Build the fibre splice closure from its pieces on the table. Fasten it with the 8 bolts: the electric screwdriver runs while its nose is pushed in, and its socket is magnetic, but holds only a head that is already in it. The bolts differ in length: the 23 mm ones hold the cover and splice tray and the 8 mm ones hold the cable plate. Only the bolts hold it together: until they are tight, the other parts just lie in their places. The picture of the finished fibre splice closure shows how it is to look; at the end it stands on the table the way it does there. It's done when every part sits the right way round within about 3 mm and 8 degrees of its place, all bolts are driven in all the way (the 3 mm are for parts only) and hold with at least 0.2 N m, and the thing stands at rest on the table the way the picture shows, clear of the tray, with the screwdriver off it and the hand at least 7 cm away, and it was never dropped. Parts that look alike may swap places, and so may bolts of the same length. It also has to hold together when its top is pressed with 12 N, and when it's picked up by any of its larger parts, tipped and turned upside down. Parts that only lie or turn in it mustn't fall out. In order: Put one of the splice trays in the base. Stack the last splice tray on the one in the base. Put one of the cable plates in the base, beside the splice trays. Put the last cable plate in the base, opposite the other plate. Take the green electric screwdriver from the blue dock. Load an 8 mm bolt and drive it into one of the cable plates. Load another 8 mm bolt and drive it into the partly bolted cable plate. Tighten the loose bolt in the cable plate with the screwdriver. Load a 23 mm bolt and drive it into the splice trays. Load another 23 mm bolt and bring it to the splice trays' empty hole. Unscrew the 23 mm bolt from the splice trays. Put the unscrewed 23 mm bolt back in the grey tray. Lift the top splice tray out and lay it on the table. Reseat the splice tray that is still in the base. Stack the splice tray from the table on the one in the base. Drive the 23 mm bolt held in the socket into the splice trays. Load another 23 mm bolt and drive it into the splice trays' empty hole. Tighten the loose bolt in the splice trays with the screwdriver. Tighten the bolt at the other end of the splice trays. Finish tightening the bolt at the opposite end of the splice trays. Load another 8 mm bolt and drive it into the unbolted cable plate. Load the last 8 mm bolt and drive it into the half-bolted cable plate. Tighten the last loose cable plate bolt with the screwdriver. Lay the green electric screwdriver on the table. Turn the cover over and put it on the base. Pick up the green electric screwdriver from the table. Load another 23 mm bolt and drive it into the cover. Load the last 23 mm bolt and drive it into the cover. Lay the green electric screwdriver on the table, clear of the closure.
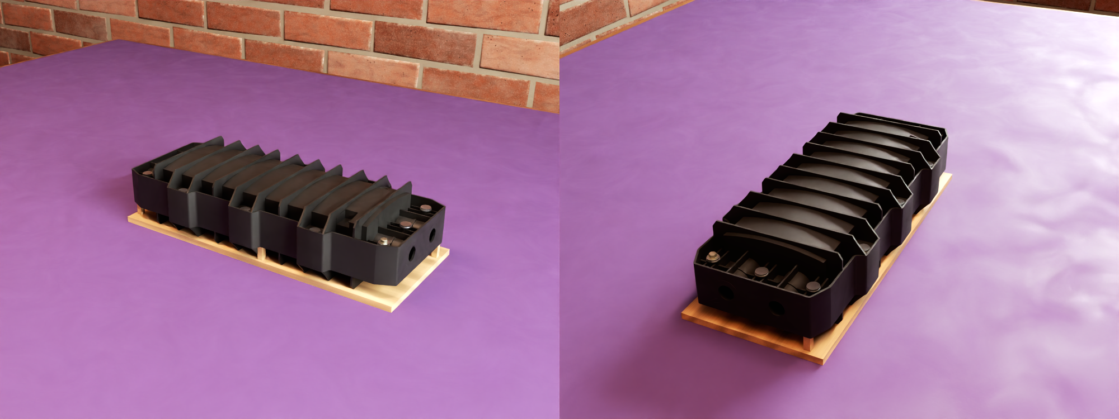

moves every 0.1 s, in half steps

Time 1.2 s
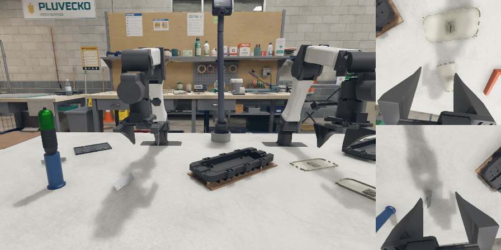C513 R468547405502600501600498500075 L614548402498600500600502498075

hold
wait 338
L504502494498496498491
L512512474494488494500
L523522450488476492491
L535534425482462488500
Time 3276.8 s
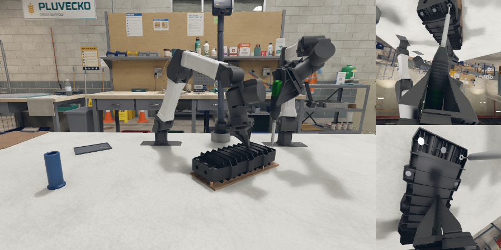C513 R557553421526595485588470464002 L577519426419558494509502400035

hold
hold
hold
hold
hold
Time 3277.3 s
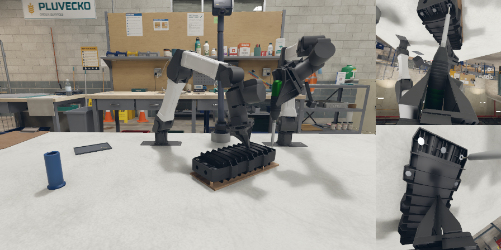C513 R557553421526595485588470464002 L577519426419558494509502400035

hold
hold
hold
hold
hold
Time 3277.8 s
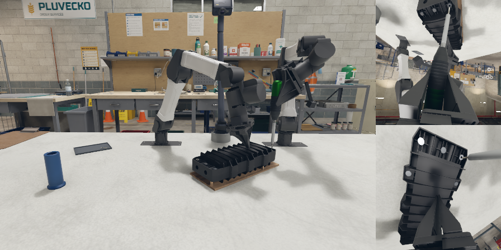C513 R557553421526595485588470464002 L577519426419558494509502400035

hold
hold
hold
hold
hold
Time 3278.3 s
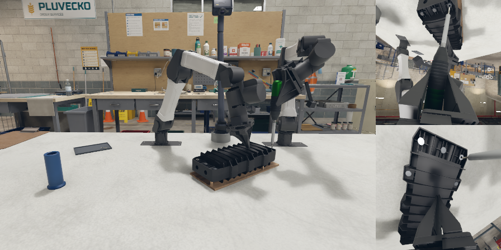C513 R557553421526595485588470464002 L577519426419558494509502400035

hold
hold
hold
hold
hold
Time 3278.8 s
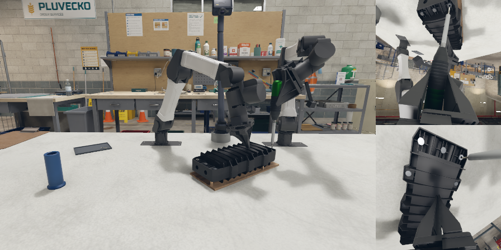C513 R557553421526595485588470464002 L577519426419558494509502400035

hold
hold
hold
hold
hold
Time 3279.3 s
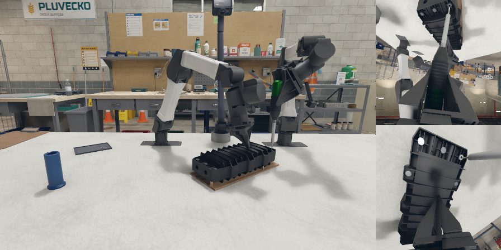C513 R557553421526595485588470464002 L577519426419558494509502400035

hold
hold
hold
hold
hold
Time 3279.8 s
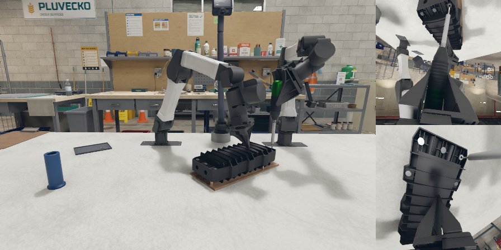C513 R557553421526595485588470464002 L577519426419558494509502400035

hold
hold
hold
hold
hold
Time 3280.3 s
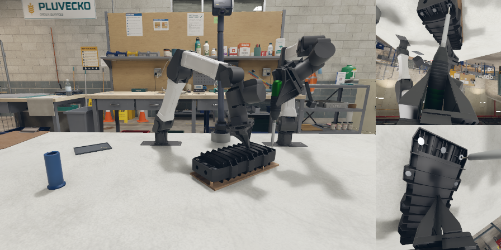C513 R557553421526595485588470464002 L577519426419558494509502400035

hold
hold
hold
L486474496
L486482492494504510500
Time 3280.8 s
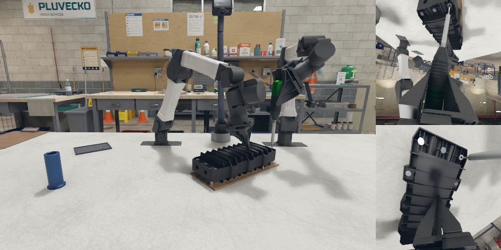C513 R557553421526595485588470464002 L577519426419558494509502400035

L486488488498504510500
hold
hold
hold
hold
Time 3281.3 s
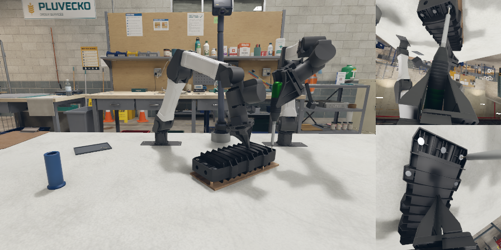C513 R557553421526595485588470464002 L577520426419559495509504401035

hold
hold
hold
hold
hold
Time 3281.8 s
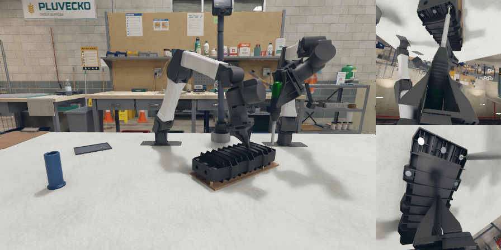C513 R557553421526595485588470464002 L577520426419559495509504401035

hold
hold
hold
hold
hold
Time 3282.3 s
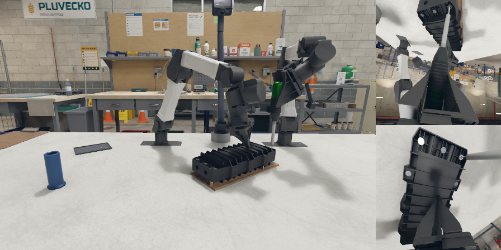C513 R557553421526595485588470464002 L577520426419559495509504401035

hold
hold
hold
hold
hold
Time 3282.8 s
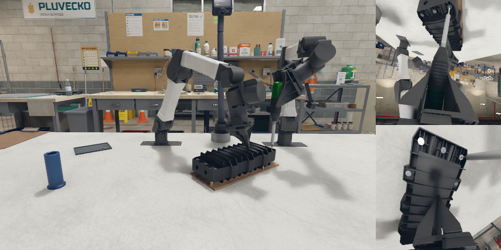C513 R557553421526595485588470464002 L577520426419559495509504401035

hold
hold
hold
hold
hold
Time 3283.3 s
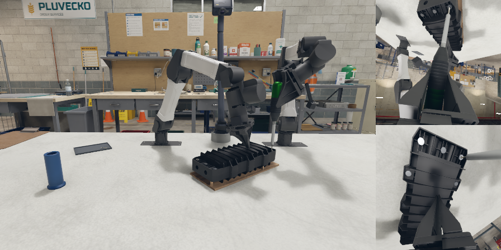C513 R557553421526595485588470464002 L577520426419559495509504401035

hold
hold
hold
hold
hold
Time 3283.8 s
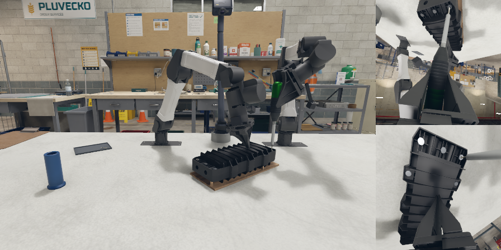C513 R557553421526595485588470464002 L577520426419559495509504401035

hold
hold
hold
hold
hold
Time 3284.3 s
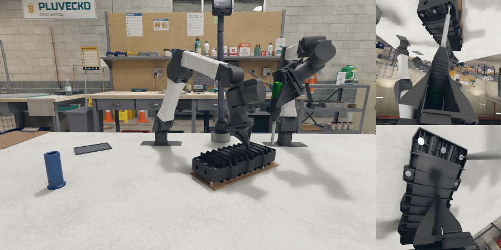C513 R557553421526595485588470464002 L577520426419559495509504401035

hold
hold
hold
hold
hold
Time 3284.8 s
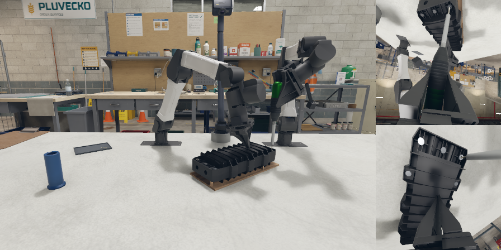C513 R557553421526595485588470464002 L577520426419559495509504401035

hold
hold
hold
hold
hold
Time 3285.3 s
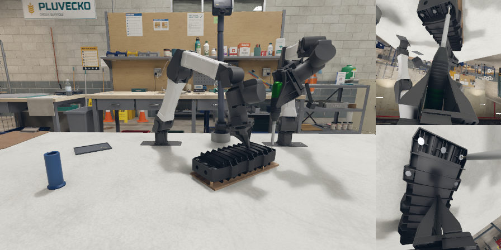C513 R557553421526595485588470464002 L577520426419559495509504401035

hold
hold
hold
hold
hold
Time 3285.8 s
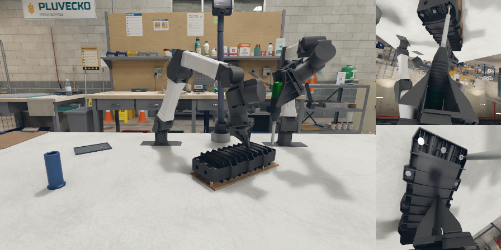C513 R557553421526595485588470464002 L577520426419559495509504401035

hold
hold
hold
hold
hold
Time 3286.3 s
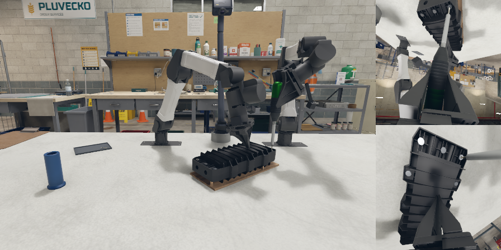C513 R557553421526595485588470464002 L577520426419559495509504401035

hold
hold
hold
hold
hold
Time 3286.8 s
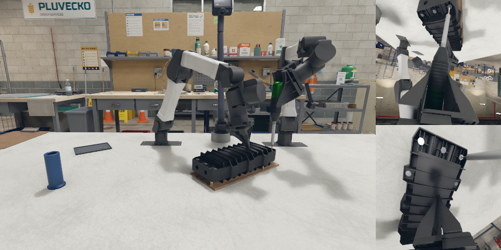C513 R557553421526595485588470464002 L577520426419559495509504401035

hold
hold
hold
hold
hold
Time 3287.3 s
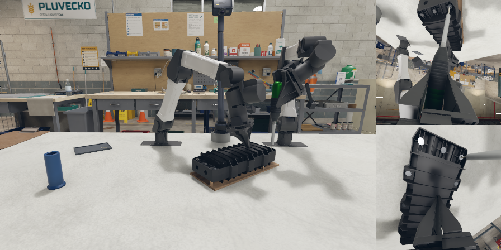C513 R557553421526595485588470464002 L577520426419559495509504401035

hold
hold
hold
hold
hold
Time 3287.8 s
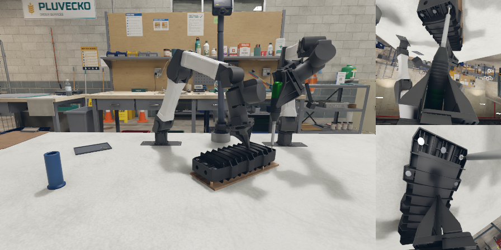C513 R557553421526595485588470464002 L577520426419559495509504401035

hold
hold
hold
hold
hold
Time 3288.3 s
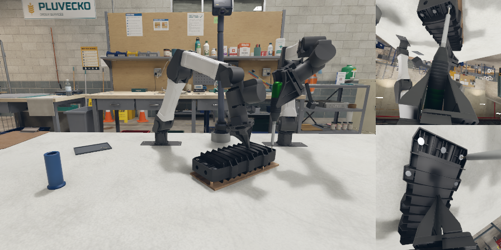C513 R557553421526595485588470464002 L577520426419559495509504401035

hold
hold
hold
hold
hold
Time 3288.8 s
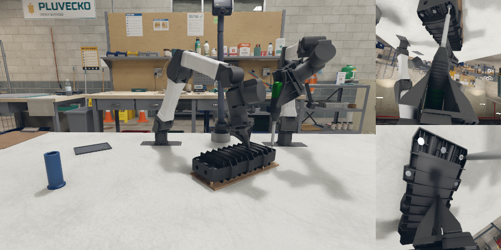C513 R557553421526595485588470464002 L577520426419559495509504401035

hold
hold
hold
hold
hold
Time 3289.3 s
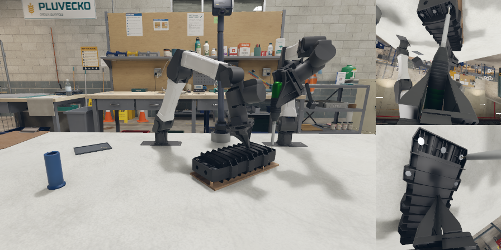C513 R557553421526595485588470464002 L577520426419559495509504401035

hold
hold
hold
hold
hold
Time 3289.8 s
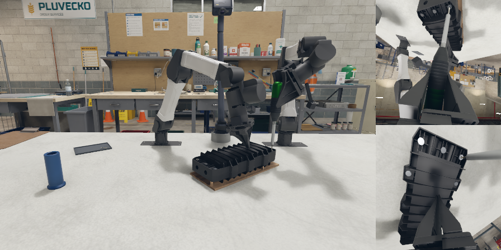C513 R557553421526595485588470464002 L577520426419559495509504401035

hold
hold
hold
hold
hold
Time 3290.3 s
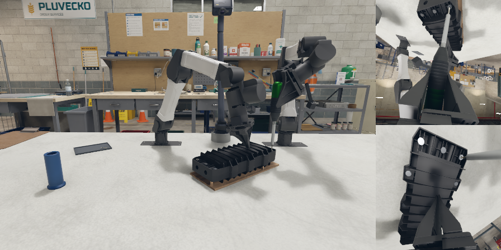C513 R557553421526595485588470464002 L577520426419559495509504401035

hold
hold
hold
hold
hold
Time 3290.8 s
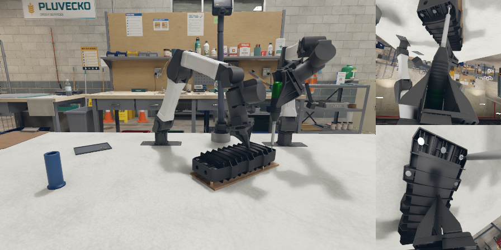C513 R557553421526595485588470464002 L577520426419559495509504401035

hold
hold
L492480492492502508500
L498480490490500504500
L496478492
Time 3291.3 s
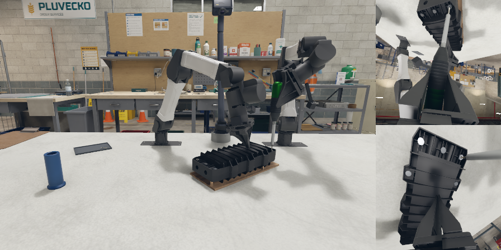C513 R557553421526595485588470464002 L577520426419559494509504401035

L490474494490502508500
L488472496490504510500
hold
hold
hold
